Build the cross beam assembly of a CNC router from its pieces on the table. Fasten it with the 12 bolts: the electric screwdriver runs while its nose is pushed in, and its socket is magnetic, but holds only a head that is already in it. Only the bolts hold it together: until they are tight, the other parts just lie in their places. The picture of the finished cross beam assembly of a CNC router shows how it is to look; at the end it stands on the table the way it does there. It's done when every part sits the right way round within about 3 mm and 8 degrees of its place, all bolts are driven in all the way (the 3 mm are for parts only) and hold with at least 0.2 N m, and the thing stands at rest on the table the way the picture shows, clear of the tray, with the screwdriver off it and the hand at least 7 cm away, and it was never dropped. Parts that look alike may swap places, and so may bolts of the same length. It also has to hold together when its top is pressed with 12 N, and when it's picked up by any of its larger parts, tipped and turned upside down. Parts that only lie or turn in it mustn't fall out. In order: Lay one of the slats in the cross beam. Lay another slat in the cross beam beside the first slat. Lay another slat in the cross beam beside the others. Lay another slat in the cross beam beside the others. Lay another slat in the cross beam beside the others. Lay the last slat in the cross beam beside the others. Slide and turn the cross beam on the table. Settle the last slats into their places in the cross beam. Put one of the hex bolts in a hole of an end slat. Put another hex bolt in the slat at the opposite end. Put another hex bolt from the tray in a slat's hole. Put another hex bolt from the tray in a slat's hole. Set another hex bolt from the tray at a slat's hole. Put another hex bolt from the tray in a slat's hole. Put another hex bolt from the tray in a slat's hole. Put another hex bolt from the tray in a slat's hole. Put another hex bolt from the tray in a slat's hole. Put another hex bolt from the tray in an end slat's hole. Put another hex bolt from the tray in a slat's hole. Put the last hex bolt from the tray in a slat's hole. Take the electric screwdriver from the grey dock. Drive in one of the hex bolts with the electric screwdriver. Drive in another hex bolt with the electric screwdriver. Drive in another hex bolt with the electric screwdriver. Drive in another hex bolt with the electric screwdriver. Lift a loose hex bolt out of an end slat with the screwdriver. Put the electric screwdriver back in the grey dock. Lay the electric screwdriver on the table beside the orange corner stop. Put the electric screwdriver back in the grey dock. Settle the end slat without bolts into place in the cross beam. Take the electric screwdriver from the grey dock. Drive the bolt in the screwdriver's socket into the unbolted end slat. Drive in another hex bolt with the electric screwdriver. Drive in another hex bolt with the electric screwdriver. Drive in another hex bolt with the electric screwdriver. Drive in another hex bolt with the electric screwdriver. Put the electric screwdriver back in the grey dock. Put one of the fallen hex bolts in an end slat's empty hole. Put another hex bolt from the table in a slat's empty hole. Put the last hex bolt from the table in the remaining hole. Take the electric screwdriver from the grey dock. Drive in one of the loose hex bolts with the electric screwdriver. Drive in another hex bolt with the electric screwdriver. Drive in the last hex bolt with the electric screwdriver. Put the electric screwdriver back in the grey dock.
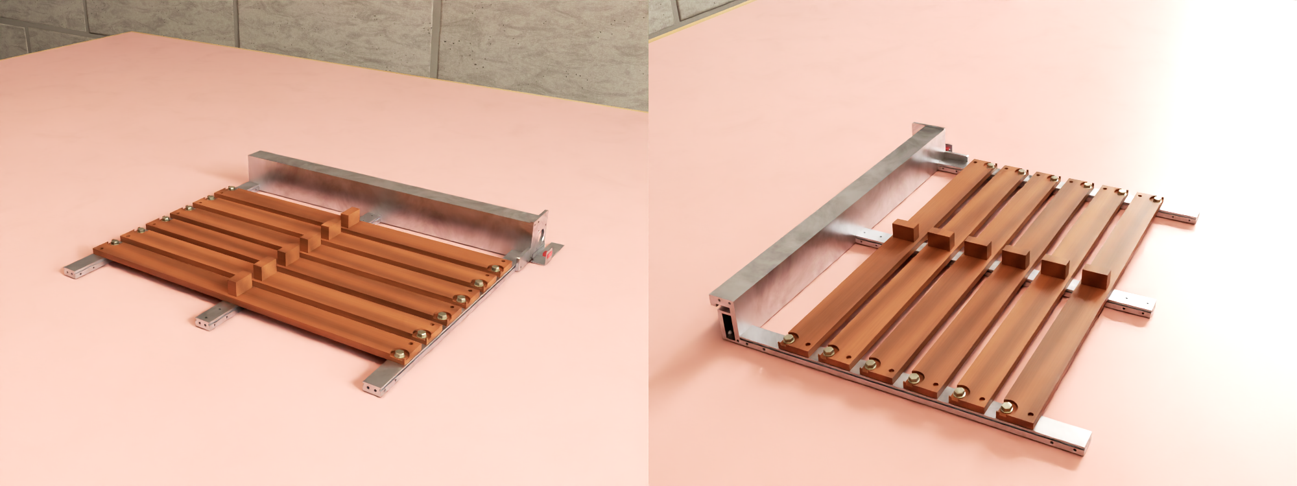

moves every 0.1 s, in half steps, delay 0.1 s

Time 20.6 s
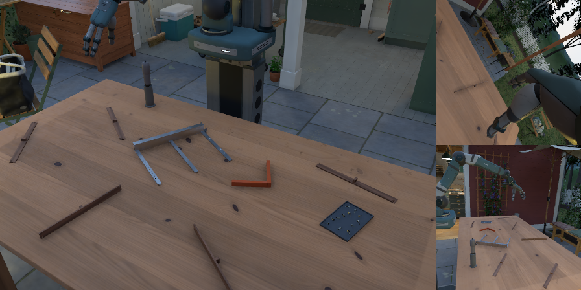C534 R410603545477597503469495405096t515488623i521606624m504606625e477531644

R394502518502506508500
R397500524502508508500
R398500525502508508500
R396500526502506508500
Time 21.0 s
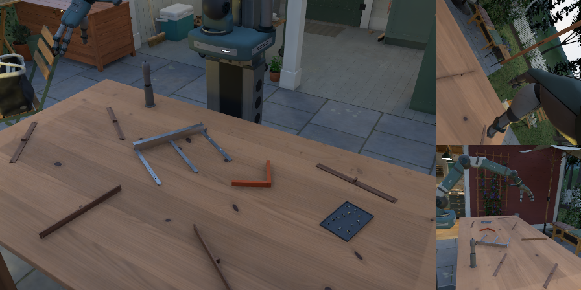C534 R387603549472596507464496407096t515488623i521606624m504606625e467536639

R396500531503506510500
R397498537502508508500
R400498542502508508500
R402498546504508507500
